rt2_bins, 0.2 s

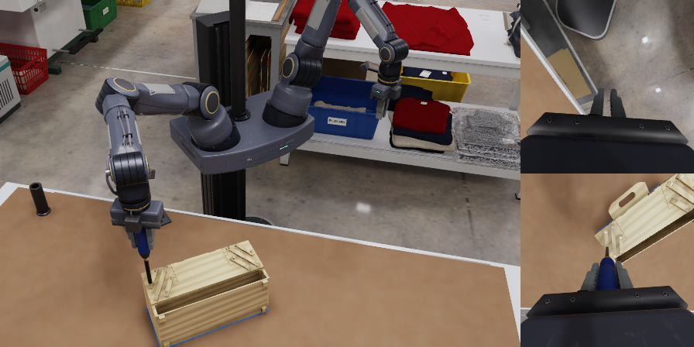R 482 -565 308, 0 1 -100, 62 79 0, 30. L 345 329 313, 0 -1 -100, -26 97 -1, 11. Base. Camera 1339 -798 1186, -66 43 -62, 54 84 2

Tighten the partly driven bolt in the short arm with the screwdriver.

0 127 128 127 128 128 128 254 128 128 128 128 128 128 229 128 128 128
